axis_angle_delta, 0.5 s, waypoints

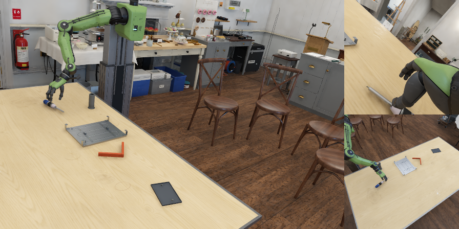R 213 -632 848, 2 -15 -99, 31 -94 15, 59, tips 15 11 125, 24 85 126, 6 86 125, -10 40 66. Base. Camera 2032 -1304 1657, -67 63 -40, 63 76 15

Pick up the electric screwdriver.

position: -6.6 -0.5 -2.4; rotation: 0.81 -0.01 -0.58 6.9; gripper: 5.8; thumb: -0.1 0.0 0.0; index: 0.0 -0.2 0.0; middle: 0.0 -0.2 0.0; ring: 0.0 0.0 -0.1
base: -0.1 0.0 0.0
